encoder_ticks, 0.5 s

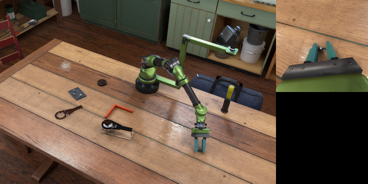R joints -54 56 16 79 -98 39 -86, 364 529 18, 63 33 -71, 46 -89 0, 30. Camera 1486 705 1348, -67 -35 -65, -49 87 3
1439,2690,2228,2949,928,2493,1069,30

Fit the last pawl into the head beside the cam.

1484,2624,2254,3006,965,2463,1078,0
